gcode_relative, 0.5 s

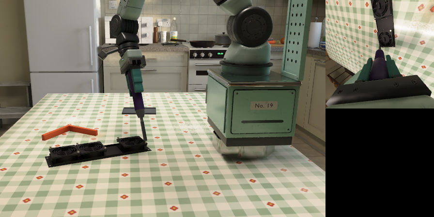R 342 -64 177, -16 44 -88, 30 -83 -47, 37. Camera 362 1009 400, -10 -96 -25, -100 10 1

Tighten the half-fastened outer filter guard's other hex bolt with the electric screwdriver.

G91 G1 X4.4 Y2.4 Z14.6 A-0.2 B-4.1 C8.2 S27.1
